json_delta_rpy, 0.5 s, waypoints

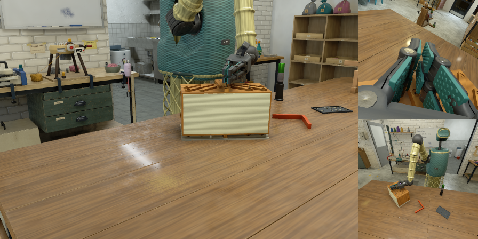R 764 -498 224, 46 -86 -20, -87 -48 6, 6. Base. Camera 1552 -1230 387, -79 54 -29, 56 83 -1

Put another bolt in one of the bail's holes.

{"arm": {"position": {"x": 3.7, "y": -1.6, "z": -2.6}, "grip": 0.00}}
